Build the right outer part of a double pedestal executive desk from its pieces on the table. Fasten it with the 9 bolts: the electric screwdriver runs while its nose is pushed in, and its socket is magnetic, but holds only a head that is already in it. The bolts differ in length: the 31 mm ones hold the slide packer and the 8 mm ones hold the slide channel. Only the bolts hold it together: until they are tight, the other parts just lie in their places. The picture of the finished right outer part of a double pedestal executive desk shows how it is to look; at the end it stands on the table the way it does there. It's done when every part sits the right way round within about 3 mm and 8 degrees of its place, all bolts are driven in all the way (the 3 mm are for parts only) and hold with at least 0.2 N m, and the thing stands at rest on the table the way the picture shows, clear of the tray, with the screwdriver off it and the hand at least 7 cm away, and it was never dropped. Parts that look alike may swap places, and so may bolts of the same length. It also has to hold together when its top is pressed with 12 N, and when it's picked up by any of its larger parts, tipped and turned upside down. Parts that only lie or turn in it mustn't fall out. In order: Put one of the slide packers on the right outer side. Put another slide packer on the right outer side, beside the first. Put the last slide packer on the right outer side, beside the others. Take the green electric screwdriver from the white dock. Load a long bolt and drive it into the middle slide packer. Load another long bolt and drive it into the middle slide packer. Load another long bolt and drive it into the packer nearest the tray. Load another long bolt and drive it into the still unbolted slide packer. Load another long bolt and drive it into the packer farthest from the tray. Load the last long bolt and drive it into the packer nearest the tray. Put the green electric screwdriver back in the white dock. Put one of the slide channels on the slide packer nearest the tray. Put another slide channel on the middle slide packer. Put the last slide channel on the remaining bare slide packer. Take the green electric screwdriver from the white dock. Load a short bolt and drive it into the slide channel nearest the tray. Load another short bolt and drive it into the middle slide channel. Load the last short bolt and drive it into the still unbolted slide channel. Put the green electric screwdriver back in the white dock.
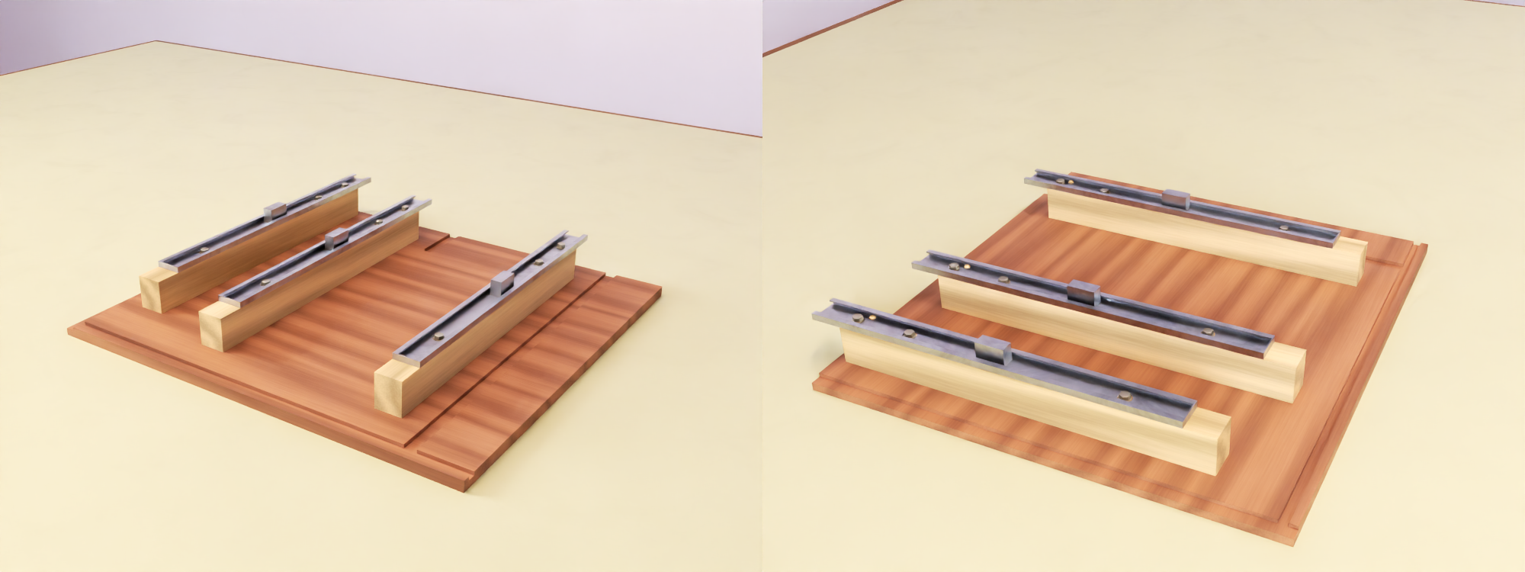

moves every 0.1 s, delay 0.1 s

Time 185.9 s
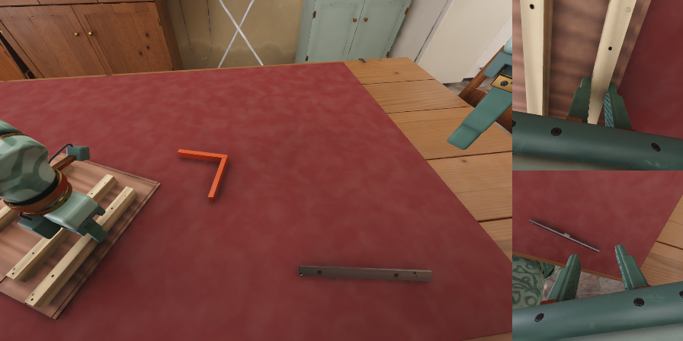C550 R566546302499600499580501560046e625523275 L423603295500600499594500467018e369540248 E492550

L500504500
L500504500
L500503499
hold
L500503499
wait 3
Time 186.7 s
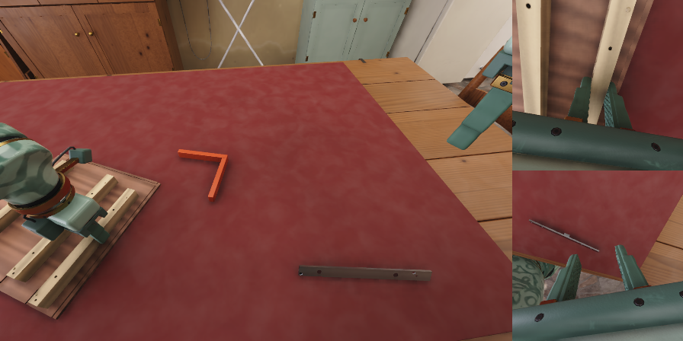C550 R566546302499600499580501560046e625523275 L423605295500600499594500467018e369541248 E492550

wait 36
L500503499500500500518
R496499500
R491500501500499500514
R481499504500498499500 L500498499
R469498507500497499500 L500494499
R458498510500496500500 L499488500
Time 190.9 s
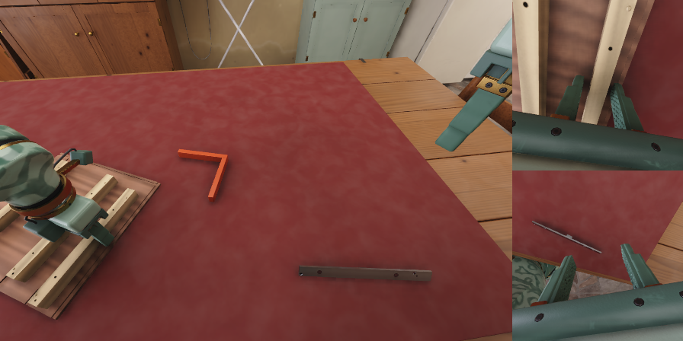C550 R562546303500600499579501561060e622522278 L423605295500600499594500467036e369541248 E492550

R451499510500496501500 L500481500
R447500510501496501500 L500471498
R444501510501496500500 L499463497500501500500
R443500510500495500500 L497455495
R445500510500495501500 L496452492500501500500
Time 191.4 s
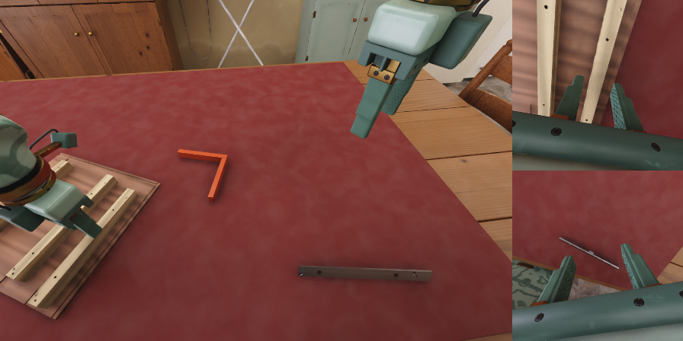C550 R536546309501600499574500567060e601518297 L423592294500600500594500467036e368536247 E492550

R447500510501496501500 L496450490500501500500
R446499511501496501500 L495451488500502500500
R445498511501495501500 L494451486
R445497510501495501500 L493451485499502500500
R445496510501495501500 L494453485499502500500
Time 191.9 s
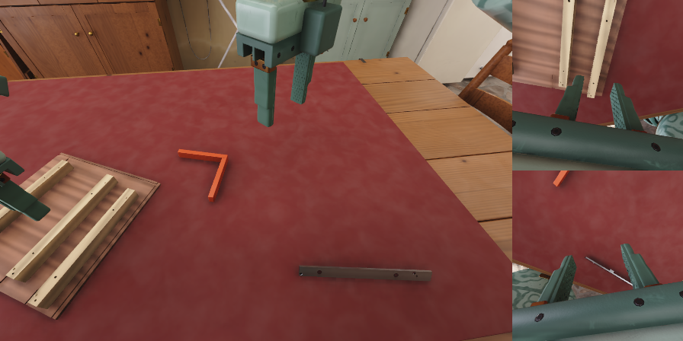C550 R507546315501600499568500573060e574515306 L420566289500600501593500465036e367527242 E492550

R446497510501496501500 L495458487499502500500
R450498510501496501500e449497495 L496469490
R456499510501496501500 L498480494
R468499507 L499489496
R481500504501499501500
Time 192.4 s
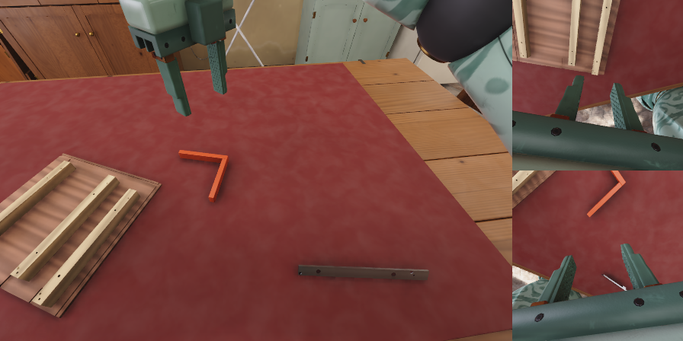C550 R479546321501600499562500578060e546513306 L418549284501600500593499462036e367520239 E492550

R490499503501499501500
hold
L501499499
R501499500500500500500
hold
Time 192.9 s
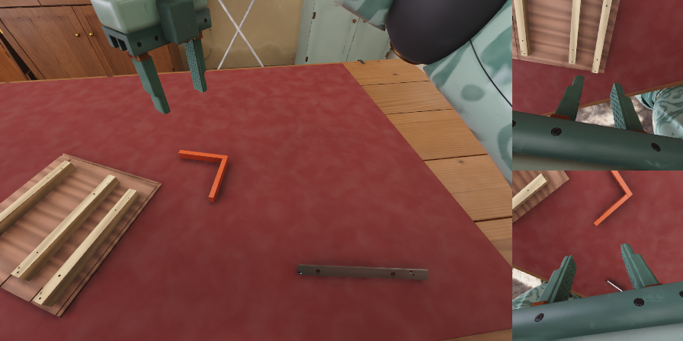C550 R474546322500600500561500579060e540512304 L417548284501600500593499462036e368520239 E492550

hold
hold
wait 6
B500501500
B500506502
B501515505
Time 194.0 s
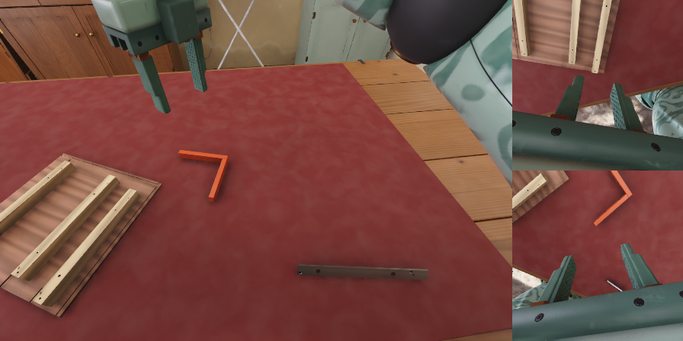C550 R474546323500600500561500579060e540512304 L418548284501600500593499462036e367520239 E492550

B501523508
B501531511
B501539514
B501546516
B502551518
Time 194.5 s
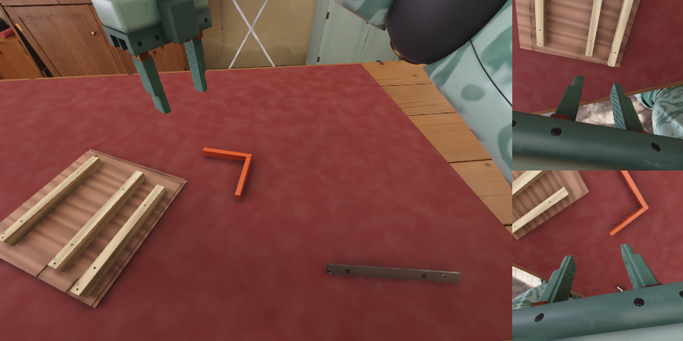C550 R474546323500600500561500579060e540512304 L417548284500600500593500462036e367520239 E492550

B502554520
B502557521
B501559521
B501561521
B502559521
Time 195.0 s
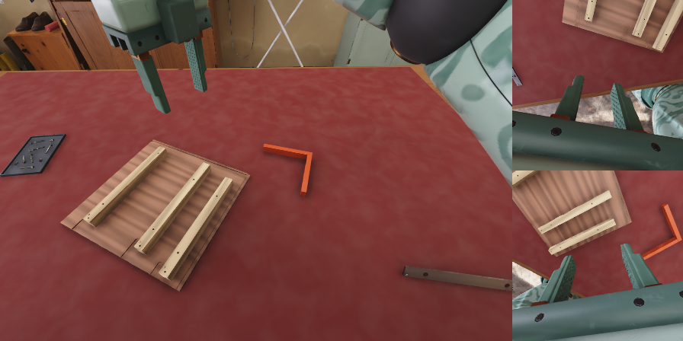C550 R474546323500600500561500579060e540512304 L417548284500600500593499462036e367520239 E492550

B502556520
B502552518
B501548516
B501541515
B501534512
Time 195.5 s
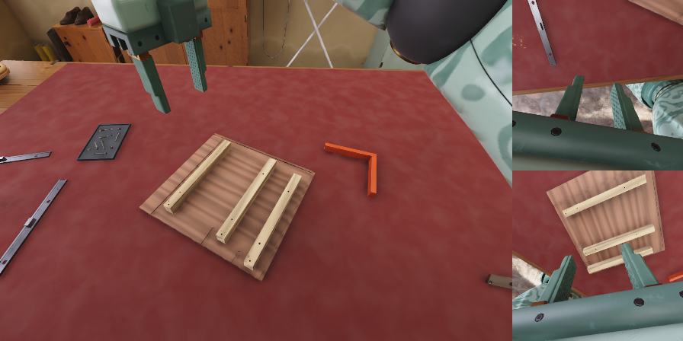C550 R474546323500600500561500579060e541512304 L418548284501600500593499462036e368520239 E492550

B501526509
B501518506
B501508503
B501506502
B503512505
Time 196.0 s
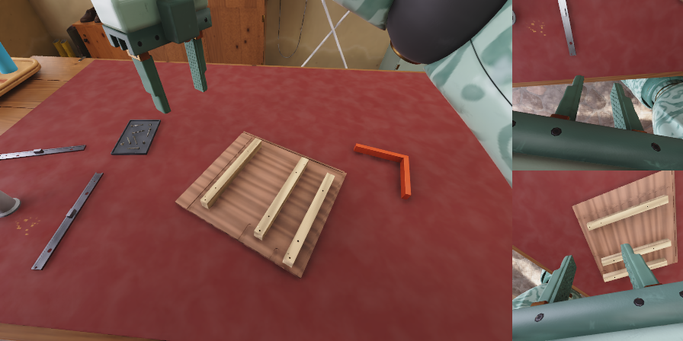C550 R474546323501600500561500579060e541512304 L418548284501600500593499462036e368520239 E492550

B505521508
B508532512
B511541515
B512549518
B514557521
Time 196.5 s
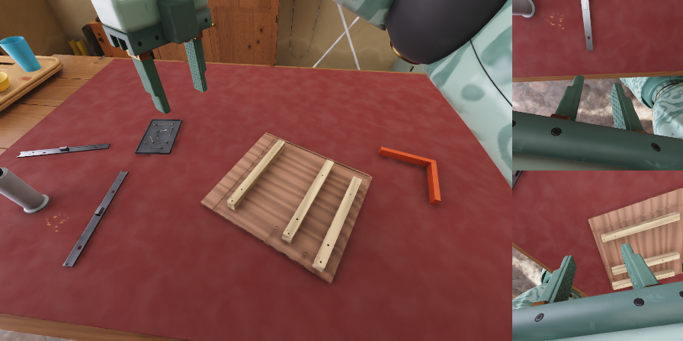C550 R474546323500600500561500579060e540512304 L417548284500600500593500462036e367520239 E492550

B515561523
B515564524
R500500499 B515565524
B516566524
B515563523
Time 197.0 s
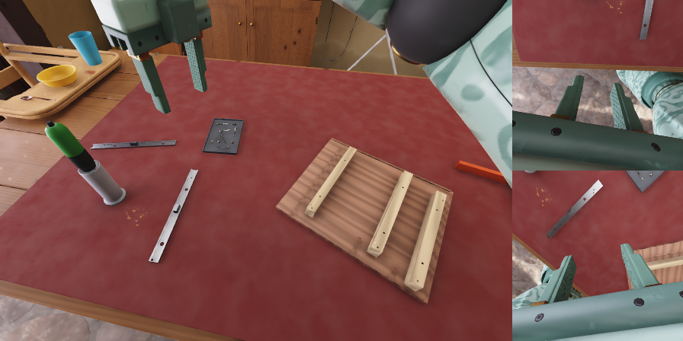C550 R474546323500600500561500579060e540512304 L417548284500600500593499462036e367520239 E492550

B514558522
B513553520
B511545517
B509536513
B507526509
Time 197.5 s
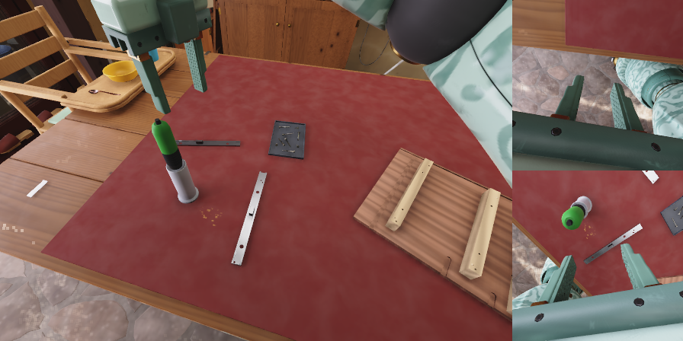C550 R474546322501600500561500579060e541512304 L418548284501600500593499462036e368520239 E492550

B504515505
hold
hold
hold
hold
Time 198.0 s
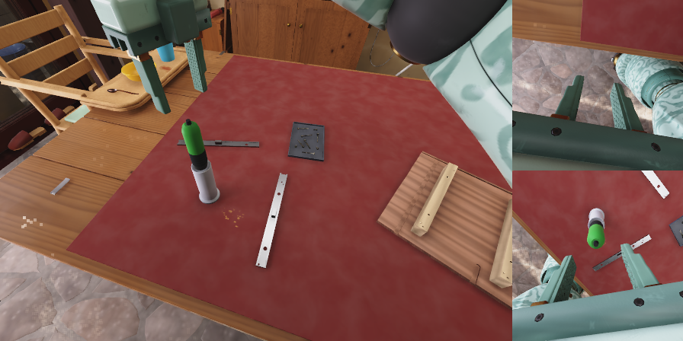C550 R474546323500600500561500579060e540512304 L417548284501600500593499462036e367520239 E492550

hold
hold
hold
hold
hold
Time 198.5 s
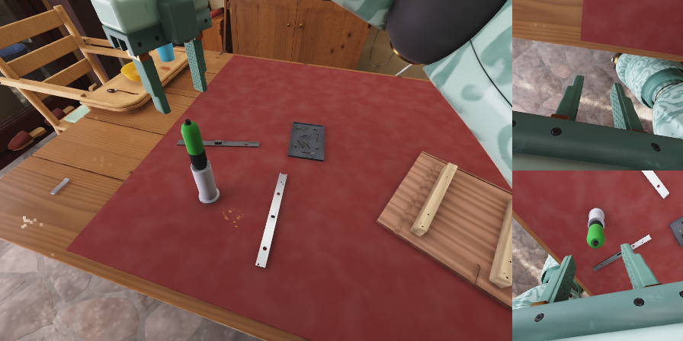C550 R474546322500600500561500579060e540512304 L418548284501600500593499462036e368520239 E492550

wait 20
R500502499
R499506499
R499515499500499500500
R498526499
R498535499
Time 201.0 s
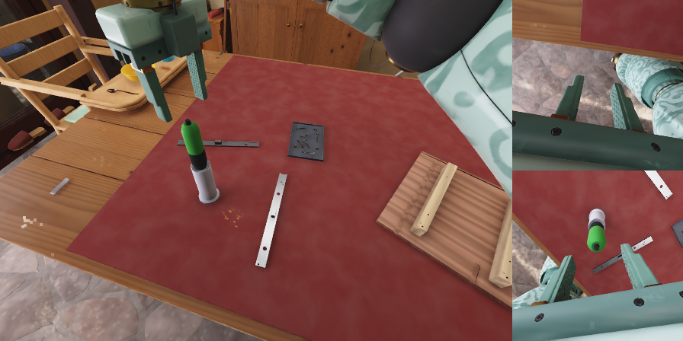C550 R473551322500600500561500580060e540515305 L418548284501600500593499462036e368520239 E492550

R499539500
R500539500
R500536498
R500528498
R500518499
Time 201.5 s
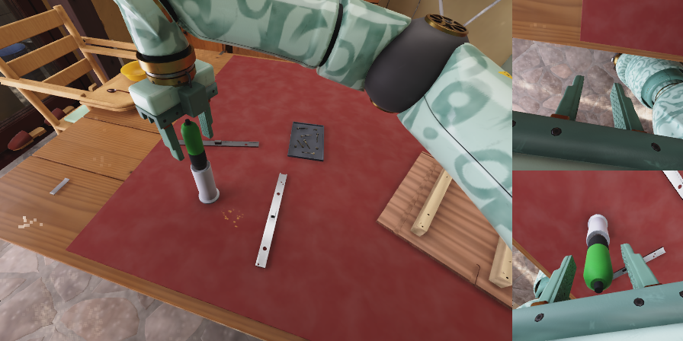C550 R473569322500600500560500580060e542528308 L418548284501600500593499462036e368520239 E492550

R500510500
hold
hold
R501499499500500500460
R501499499500500500460
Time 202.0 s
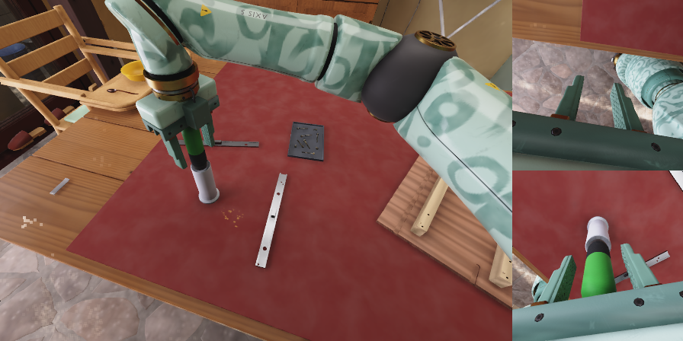C550 R473575322500600500561500580060e543532309 L418548284501600500593499462036e368520239 E492550

R500499500500500500460
R500499499500499500490
R500499499500499500490
R500497500500500501490
R500493500e500500500
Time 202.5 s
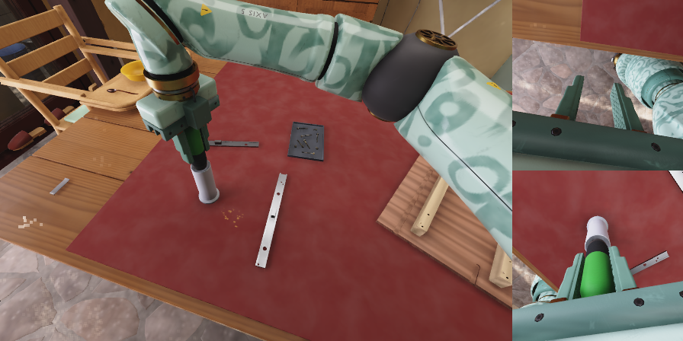C550 R473575322501600500560500580030e543531309 L418548284501600500593499462036e368520239 E492550

R501482499
R501470497
R500460498
R499455499
R499452500
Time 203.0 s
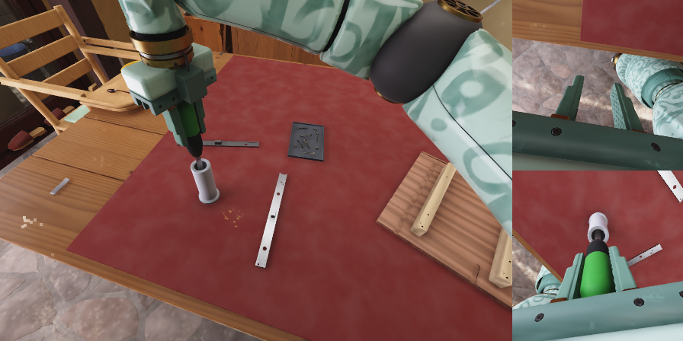C550 R473561322500600500560500580030e542525308 L418548284501600500593499462036e368520239 E492550

R500454499
R501464500
R501476500
R501489500
R500496500
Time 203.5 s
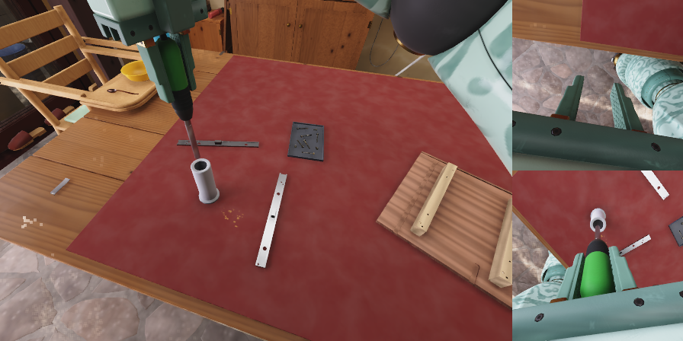C550 R473543322500600500560501580030e539510303 L418548284501600500593499462036e368520239 E492550

hold
hold
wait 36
R503498498 L500501501
R508498498500501500500 L500503505
R517498496e517504506 L500507513
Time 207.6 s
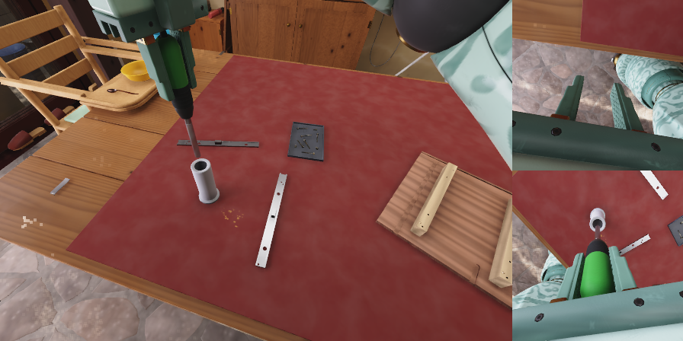C550 R474543322500600500560500580030e540509303 L417549284501600500593499462036e368520239 E492550

R529498494500502500500 L499513524
R540497492500504499500 L499519534
R549497489499505499500 L499524542
R554497487499505500500 L498527546501500500540
R555497487499504500500 L497527547501500500540
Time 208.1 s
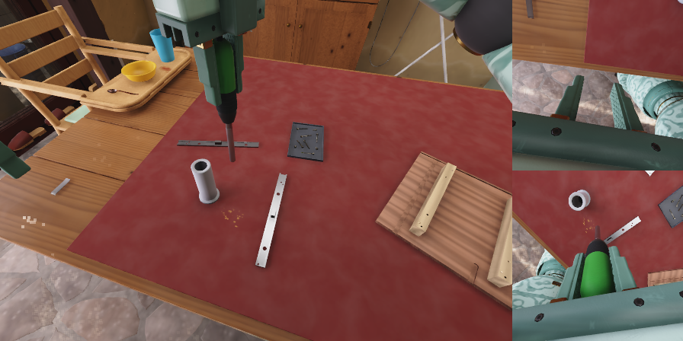C550 R493542318499600500565500576030e557512307 L417559301501600499593499462036e370522248 E492550

R554497487499504499500e550506496 L496527547501500500540
R554497488499505499500 L496527548501500501540
R556497488500505499500 L497527549501500501533
R559496488500505499500 L497528550
R558495489499505499500 L498525546502500500500
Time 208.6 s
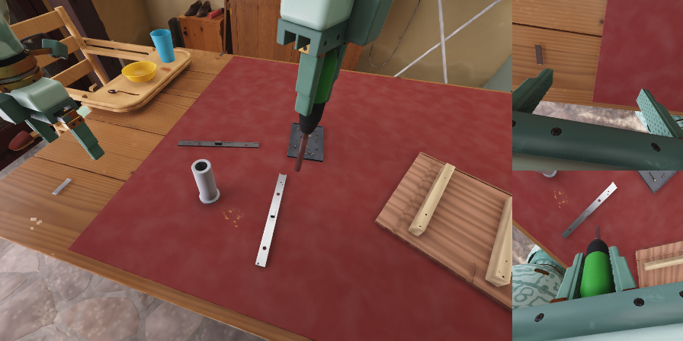C550 R522542312499600501571500570030e585515304 L415575328500600498593499462110e379527264 E492550

R556496488499505499500 L498522541
R555496488499505499500 L499517533
R555495488500504500500 L499511521
R553495488500504500500 L499506511
R546495489500504499500 L500502504
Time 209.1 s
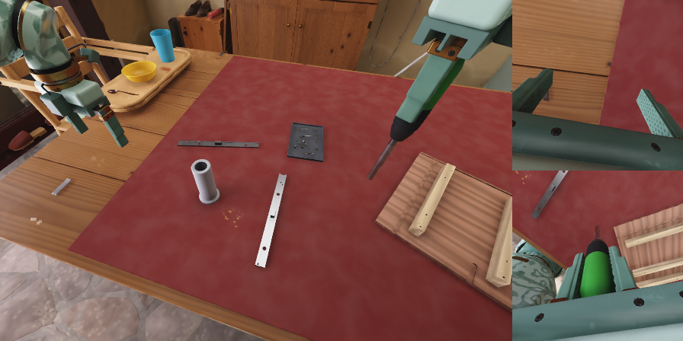C550 R552541307499600500577500564030e612516288 L414584345500600499593499462110e390532277 E492550

R536496492499503499500
R524497495499502499500
R514498497
R506498498500501500500
hold
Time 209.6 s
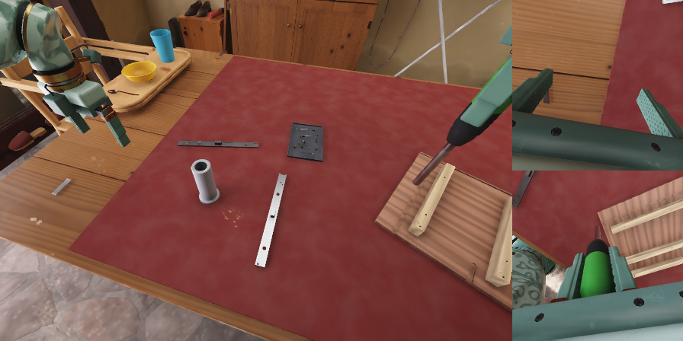C550 R566540304500600499579500561030e623517275 L414585346500600500593500462110e391532277 E492550

hold
hold
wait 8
B501499493
B502496482
B503493469
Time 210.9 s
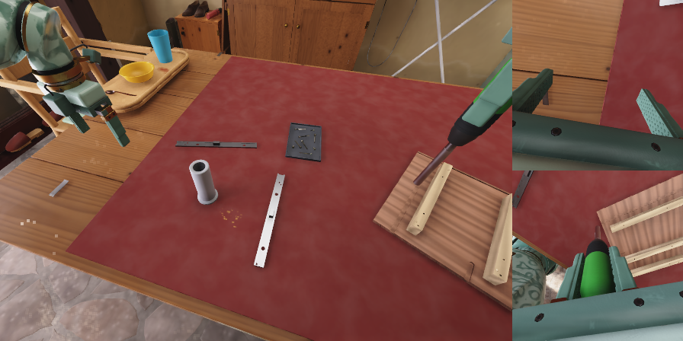C550 R566540304500600500580500560030e624517275 L414585346500600500593500462110e391532277 E492550

B504490457
B505487446
B505485437
B506484430
B506483427
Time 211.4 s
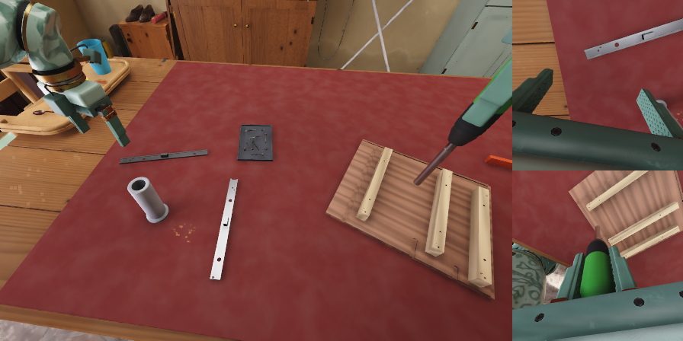C550 R566540304500600499580500560030e621517277 L414585346500600500593500462110e388532274 E492550

B506482424
B507482423
B507483426
B506484430
B505485437
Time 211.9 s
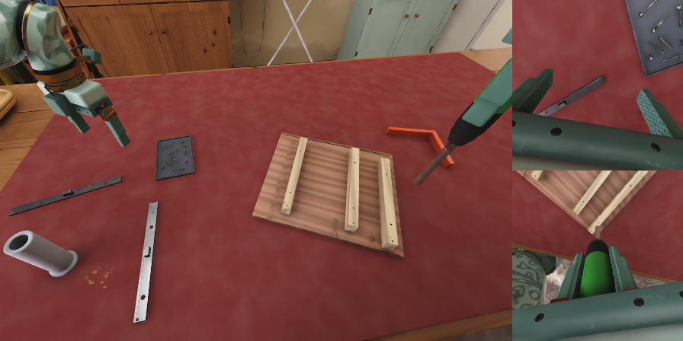C550 R566540304500600499580501560030e621517277 L414585346500600500593500462110e388532273 E492550

B505487448
B504490458
B503493470
B502496483
L499499499
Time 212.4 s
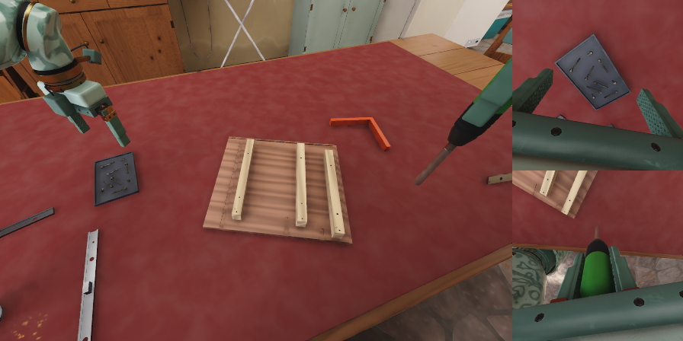C550 R566540304500600500580501560030e623518275 L414585346500600500593500462110e390532277 E492550

hold
hold
hold
hold
hold
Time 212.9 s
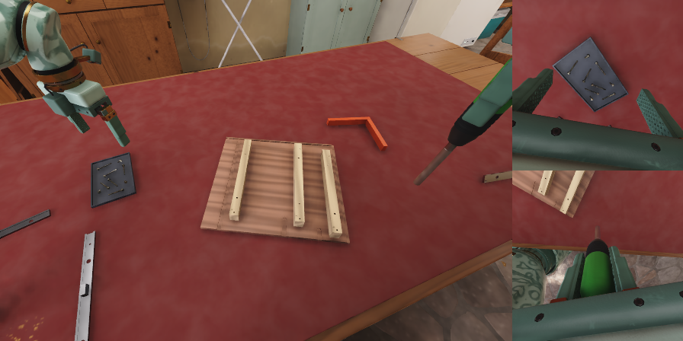C550 R566540304500600499580501560030e624517275 L414585346500600500593500462110e390532277 E492550

hold
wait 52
L500500499500501500500
L500501496500503500500
L501504492500507500460
L501508486500514500460
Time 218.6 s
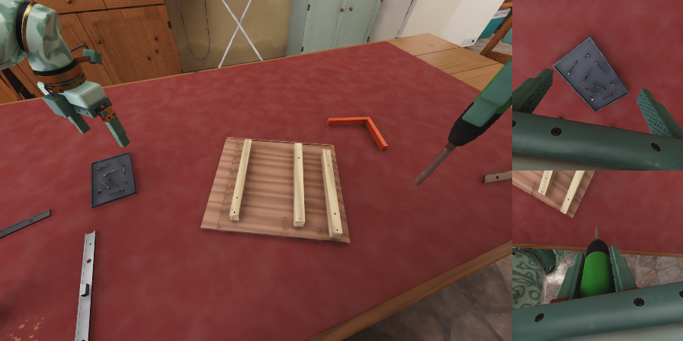C550 R566540304500600499580501560030e624517275 L414585345500600500592500460110e390533277 E492550

L501511480500520500460
L502513475500525500460
L503515472500529500460
L502517472500529500470
L502518475499526499500
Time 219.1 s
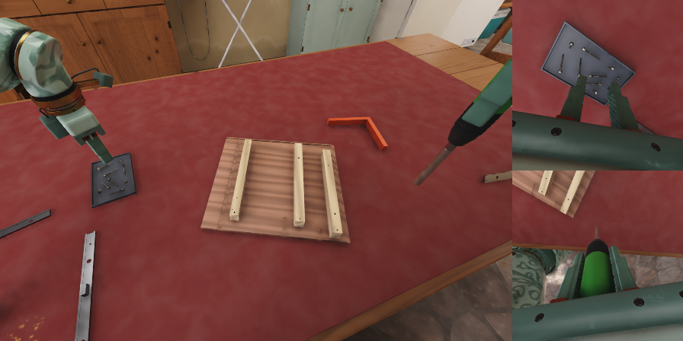C550 R566540304500600499580501560030e624517275 L415592335500600500569500428029e383535270 E492550

L502520479499522499500
L501521484500516500500
L501521490500509500500
L501518494
L500513498500501500500
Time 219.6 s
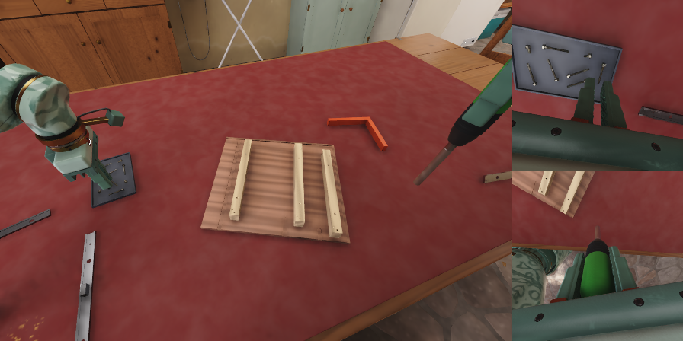C550 R566540304500600499580501560030e624517275 L416601325500600500541500409010e378539264 E492550

L499507499
hold
L500500500
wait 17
L500500499
L502502500500499500500
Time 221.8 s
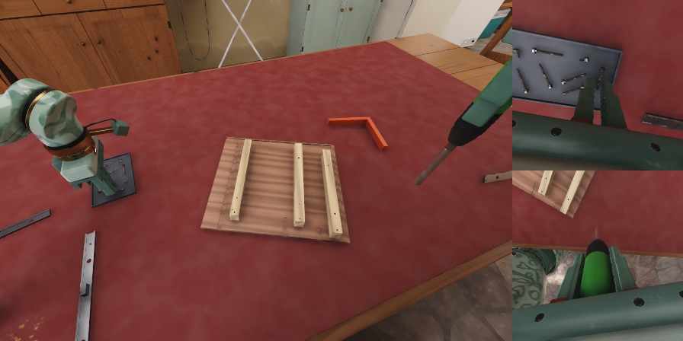C550 R566540304500600500580500560030e624517275 L416607324500600500539500408010e378541264 E492550

L503504500
L504507500
L503507499
L501505499
L500503500
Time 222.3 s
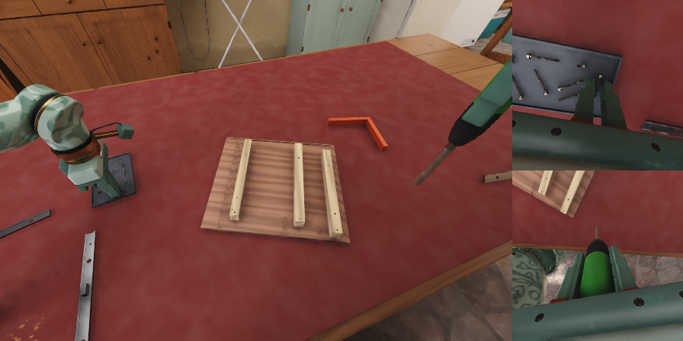C550 R566540304500600500580500560030e624517275 L417610325500600500540500408010e378542265 E492550

hold
hold
L500501500500500500490
hold
hold
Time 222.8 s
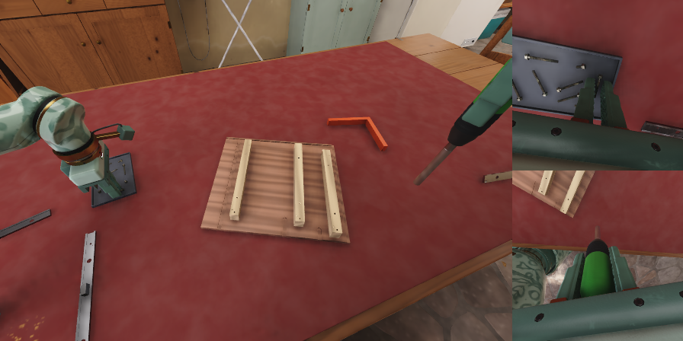C550 R566540304500600500580500560030e624518275 L417610325500600500540500408003e378543265 E492550

hold
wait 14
R496499500500501501500 L500500499
R491500500500502502500 L500498499
R481501502499504505500e494501510 L500491499
R468501505498507508500 L500482500e499492500
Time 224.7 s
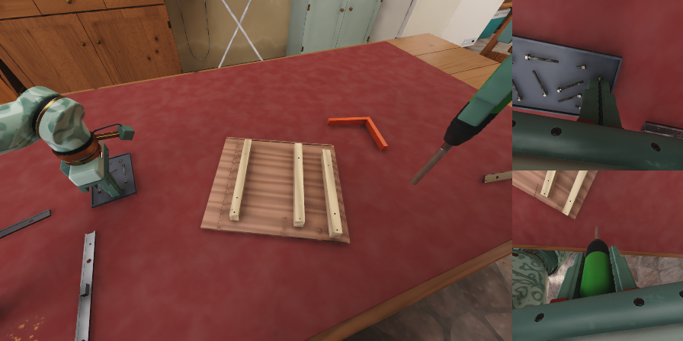C550 R564540304498600499581502559030e623518276 L417610325500600500540500408002e378543265 E492550

R456503507497510511500e482508525 L503473499500500499500
R448506511496512513500 L506470497500501497500
R444503510496513515500 L516466495502503491500
R442504507496513516500 L527474490502505485500
R441504508495513516500 L536482489503507480500
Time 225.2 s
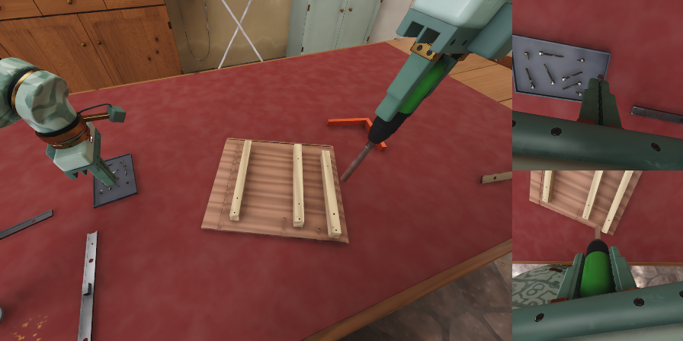C550 R541543309478598496588521543030e613524290 L420598324506600501538499407002e377538264 E492550

R442504509493512515500 L544487488505508475500
R442503509493512515500 L548488486507509472500
R442502509493512515500 L548488485508509472500
R443503508492511514500 L544488486508508473500
R446504508492510513500 L539488487508506476500
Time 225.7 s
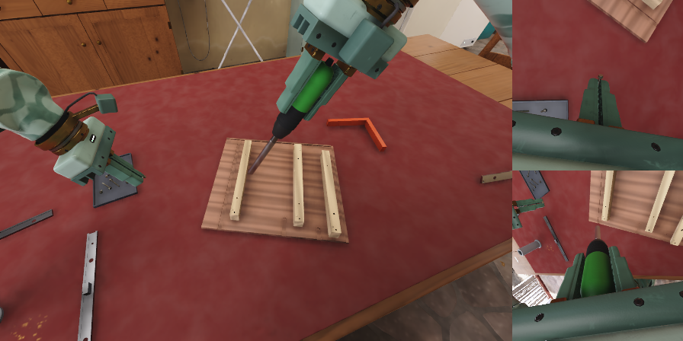C550 R510546314452587493586548519030e596536303 L443590318548588506522495403002e373545257 E492550

R453507506493509511500 L529490490506505481500
R462510503495507508500 L519494493504503488500
R472512500498504505500 L510497496502501494500
R481513499500501503500 L504499498
R488511498 L501499499500500499500
